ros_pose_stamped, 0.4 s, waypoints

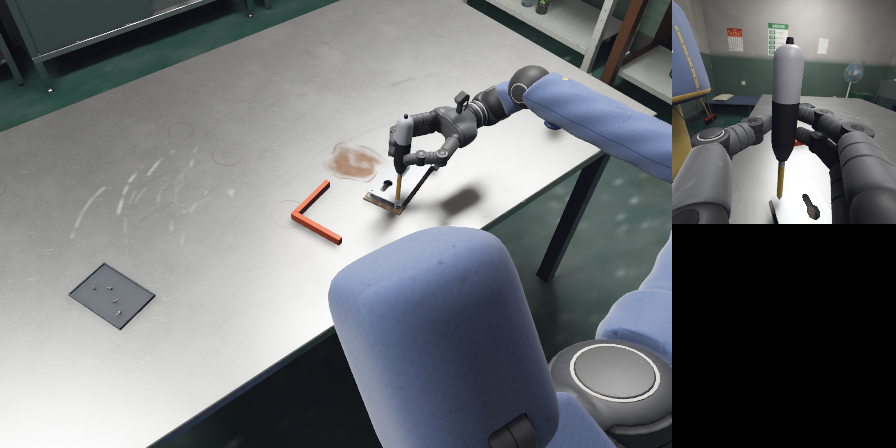R 721 -393 174, -13 99 -3, 99 13 -1, 26, tips 0 -24 176, 15 24 177, -15 24 177. Base. Camera -23 142 997, 58 -30 -76, -46 -89 0
pose: {position: {x: 0.7213, y: -0.3932, z: 0.1738}, orientation: {x: -0.474, y: -0.536, z: -0.458, w: 0.526}}
gripper: {position: 0.0257}
thumb: {thumb_x: 0.0000, thumb_y: -0.0244, thumb_z: 0.1758}
index: {index_x: 0.0152, index_y: 0.0237, index_z: 0.1772}
middle: {middle_x: -0.0152, middle_y: 0.0239, middle_z: 0.1773}
base: {forward: 0.0000, left: 0.0000, turn_left: 0.000}

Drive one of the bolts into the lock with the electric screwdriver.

pose: {position: {x: 0.7209, y: -0.3931, z: 0.1702}, orientation: {x: -0.474, y: -0.536, z: -0.458, w: 0.526}}
gripper: {position: 0.0111}
thumb: {thumb_x: 0.0000, thumb_y: 0.0036, thumb_z: 0.1637}
index: {index_x: 0.0152, index_y: 0.0020, index_z: 0.1689}
middle: {middle_x: -0.0152, middle_y: 0.0009, middle_z: 0.1687}
base: {forward: 0.0001, left: 0.0000, turn_left: 0.000}
